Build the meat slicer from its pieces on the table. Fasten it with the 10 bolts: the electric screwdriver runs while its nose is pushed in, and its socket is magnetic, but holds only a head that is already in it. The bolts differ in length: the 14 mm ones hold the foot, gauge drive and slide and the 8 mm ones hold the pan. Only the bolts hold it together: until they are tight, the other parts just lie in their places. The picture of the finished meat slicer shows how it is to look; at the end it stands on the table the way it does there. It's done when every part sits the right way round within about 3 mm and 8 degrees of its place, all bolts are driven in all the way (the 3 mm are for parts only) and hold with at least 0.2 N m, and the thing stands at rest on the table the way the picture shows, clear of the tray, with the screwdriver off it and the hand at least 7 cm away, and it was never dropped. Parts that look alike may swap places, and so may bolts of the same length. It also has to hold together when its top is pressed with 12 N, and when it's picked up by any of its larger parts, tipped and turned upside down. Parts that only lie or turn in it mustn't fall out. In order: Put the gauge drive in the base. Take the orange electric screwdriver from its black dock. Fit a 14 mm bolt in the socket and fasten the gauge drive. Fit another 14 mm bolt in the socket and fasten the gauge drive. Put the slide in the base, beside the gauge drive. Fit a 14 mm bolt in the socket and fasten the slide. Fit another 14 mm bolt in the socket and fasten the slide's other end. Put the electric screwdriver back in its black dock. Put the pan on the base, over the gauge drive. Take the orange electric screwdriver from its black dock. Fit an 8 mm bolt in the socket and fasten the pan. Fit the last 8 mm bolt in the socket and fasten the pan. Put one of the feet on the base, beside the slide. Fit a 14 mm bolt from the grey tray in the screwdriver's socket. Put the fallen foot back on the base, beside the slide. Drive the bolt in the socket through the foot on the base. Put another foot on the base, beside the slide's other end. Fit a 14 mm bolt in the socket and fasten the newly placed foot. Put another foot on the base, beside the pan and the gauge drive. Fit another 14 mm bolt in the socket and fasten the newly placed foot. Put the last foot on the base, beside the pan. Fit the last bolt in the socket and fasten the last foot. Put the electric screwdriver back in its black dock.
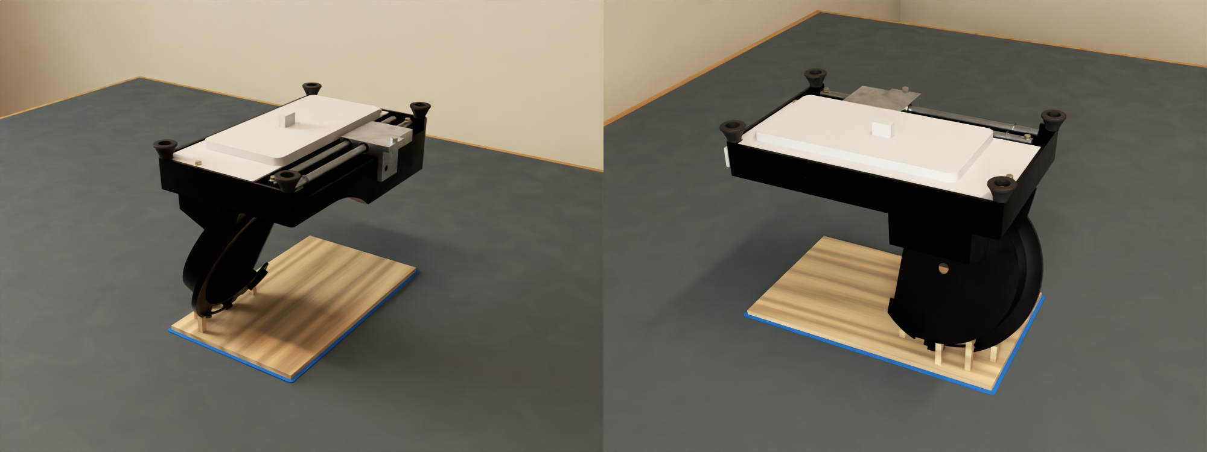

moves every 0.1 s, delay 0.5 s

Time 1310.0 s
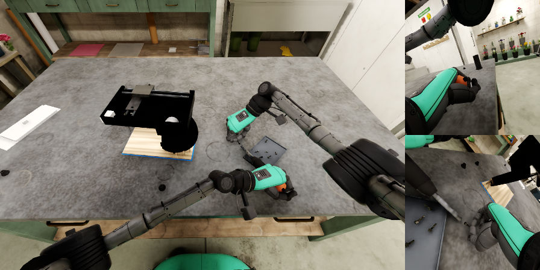C551 R534634352503600502406503467000t518541606i519552608m507544565r490542558l479541552e574571284 L563626295563576484426554460000t536435602i520464571m505465570r492469565l478468560e442599254

L499501503
L499500502l499490488
L499500502m500491485r499490489
hold
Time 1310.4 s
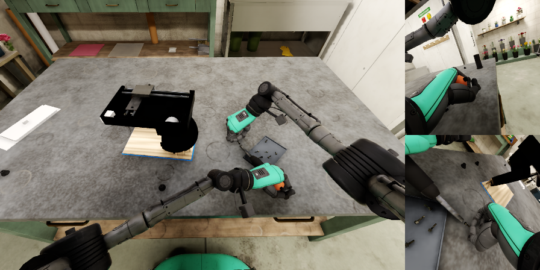C551 R535634352503600502406503467000t518541606i519552608m507544565r490542558l479541552e574571284 L563627297563576484425554461000t536435602i520464571m505465570r492469565l478468560e442599255

hold
hold
hold
hold
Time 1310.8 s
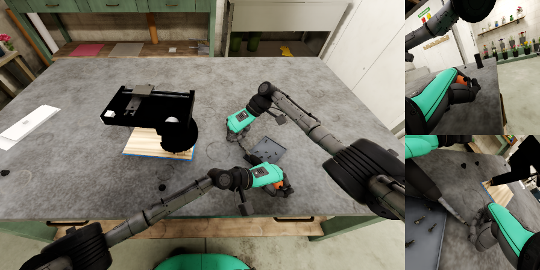C551 R534634352503600502406503467000t518541606i519552608m507544565r490542558l479541552e574571284 L563628298563576485425554461000t536435602i520464571m505465570r491469565l478468560e442599255

Li503493485
hold
Lr500489490
hold
L500499499499500500500
Li502493485
hold
Lr501489490
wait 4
L499499502l500490488
L498499506
L498500506r499490490
L501500499
L501499498
L499499503i501493485
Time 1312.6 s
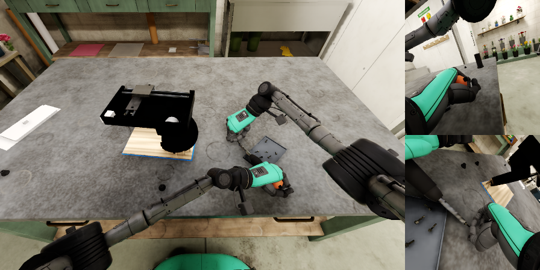C551 R535634352503600502406503467000t518541606i519552608m507544565r490542558l479541552e574571284 L562628298563576484425553461000t537435602i520464571m505465570r492469565l478469560e442599256

L498499504
L499499497
R500500499 L499500497
L498499502t497494497
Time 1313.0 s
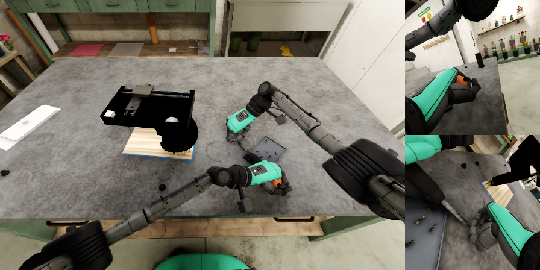C551 R535634352503600502406503467000t517541606i519552608m507544565r490542558l479541552e574571284 L562628299563576485425553461000t537435602i520464571m505465570r491469565l478469560e442599256

L498499506
hold
hold
hold
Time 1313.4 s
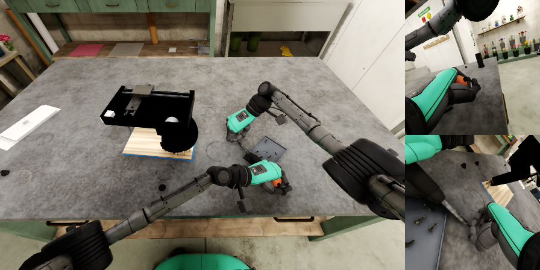C551 R534634352503600502406503467000t517541606i519552608m507544565r490542558l479541552e574571284 L562628299563576485425553461000t536435602i520464571m505465570r491469565l478469560e442599256

hold
Li502493485
hold
Lr499490490
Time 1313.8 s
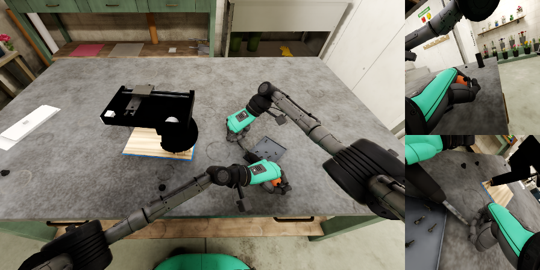C550 R534634353503600502406503467000t517541606i519552608m507544565r490542558l479541552e574571284 L562628300563576485425553461000t536435602i519464571m505465570r491469565l478469560e442598256

Lm501490485l500489489
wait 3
R500498499 L498500502
R500495500
R499490501 L499498501
R499488502 L500496497t498494496l499490488
R500490501 L499492492m500491485r500490490
R500492500 L497489490
L495489490
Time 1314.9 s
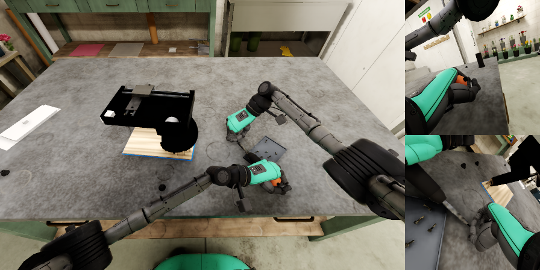C551 R534634352503600502406503467000t517541606i519552609m507544565r490542558l479541552e574571284 L562628300563577485425553461000t536435602i520464571m506465570r490469565l478468560e442598256

L494491492
L496494495r501489490
hold
hold
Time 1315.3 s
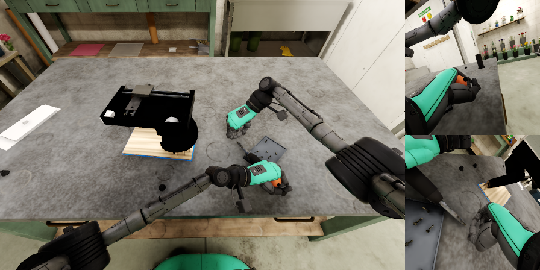C551 R534630353503600502406503467000t517541606i519552608m507544565r490542558l479541552e575570284 L561626298563576484425553460000t536435602i520464571m506465570r490469565l478468560e441599256

hold
hold
hold
Lr499490489
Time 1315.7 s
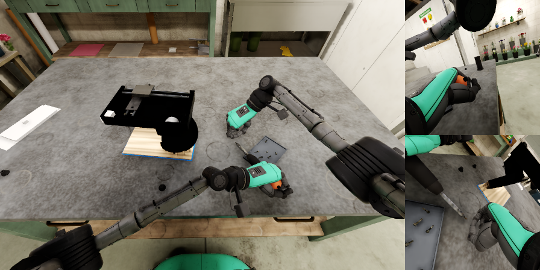C551 R534629353503600502406503467000t517541606i519552608m507544565r490542558l479541552e576570285 L559623295563576484426553460000t536435602i520464571m506465570r491469565l478468560e437599254

hold
L500499500
Lt497495497m500491485
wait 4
Li503493484
hold
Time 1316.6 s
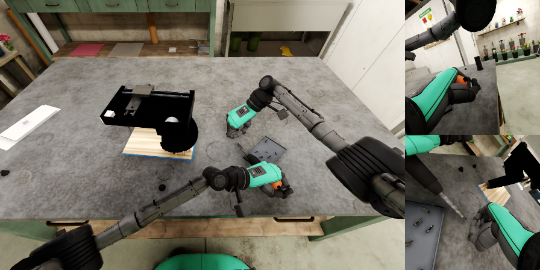C551 R534629353503600502406503467000t517541606i519552608m507544565r490542558l479541552e576570285 L559623295563576483426553460000t536435602i520464571m505465570r491469565l478468560e437599254

hold
hold
hold
hold
Lt498495497i502493485
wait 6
Lr501489490
hold
hold
hold
